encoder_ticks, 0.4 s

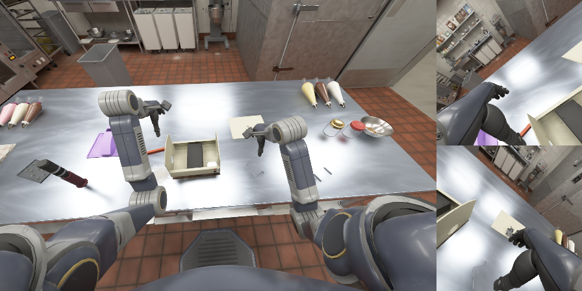R joints 39 26 -45 117 13 -97 15, 477 -195 171, -1 -1 -100, 100 0 -1, 86, tips 15 -3 125, 21 97 125, 4 97 125, -13 98 121, -28 98 106. L joints -2 39 5 102 -1 -99 -3, 566 208 237, 8 -1 -100, -100 0 -8, 96, tips 15 12 123, 21 -106 124, 4 -106 125, -13 -107 122, -28 -104 102. Torso joints 579. Base. Camera 115 1 671, 59 -5 -81, -7 -100 1
2488,2344,1539,3374,2191,939,2217,86,15,-3,125,21,97,125,4,97,125,-13,98,121,-28,98,106,2024,2490,2101,3210,2034,925,2010,96,15,12,123,21,-106,124,4,-106,125,-13,-107,122,-28,-104,102,579,0,0,2048

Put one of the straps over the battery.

2478,2353,1538,3358,2190,945,2225,86,15,-4,125,21,97,125,4,98,125,-13,98,121,-27,99,105,2028,2493,2104,3191,2038,937,2007,96,15,12,123,21,-106,124,4,-106,125,-13,-107,122,-28,-104,102,579,-46,-33,2049
